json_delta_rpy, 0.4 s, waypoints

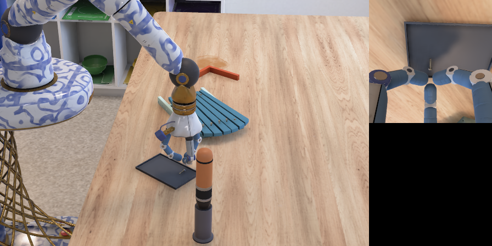R 521 -201 37, 0 0 -100, -41 91 0, 9, tips 0 -12 132, 11 6 132, -11 6 132. Base. Camera 632 -1567 903, -7 87 -48, 100 8 0

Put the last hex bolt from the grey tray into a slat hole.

{"arm": {"position": {"x": -1.0, "y": -1.1, "z": -34.9}, "rotation": {"roll": 4.4, "pitch": -3.2, "yaw": -1.5}, "thumb": {"thumb_x": 0.0, "thumb_y": -0.1, "thumb_z": 0.0}, "index": {"index_x": -0.6, "index_y": -0.5, "index_z": 0.0}, "middle": {"middle_x": -0.1, "middle_y": 0.1, "middle_z": -0.1}}, "base": {"forward": -0.1, "left": 0.1, "turn_left": 0.0}}
